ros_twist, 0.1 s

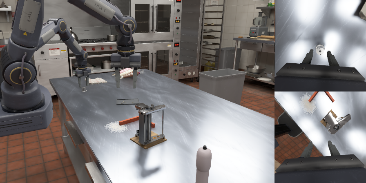R 431 -329 276, 0 1 -100, 87 -50 -1, 53. L 475 559 47, 0 0 -100, 97 24 0, 47. Base. Camera 67 -1159 529, 42 86 -30, 90 -44 0

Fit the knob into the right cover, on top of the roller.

right_twist: {linear: {x: 0.000, y: 0.000, z: 0.000}, angular: {x: 0.00, y: 0.00, z: 0.00}}
right_gripper: {position: 0.053}
left_twist: {linear: {x: 0.002, y: -0.002, z: -0.030}, angular: {x: 0.00, y: 0.00, z: 0.00}}
left_gripper: {position: 0.047}
cmd_vel: {linear: {x: 0.000, y: 0.000}, angular: {z: 0.00}}
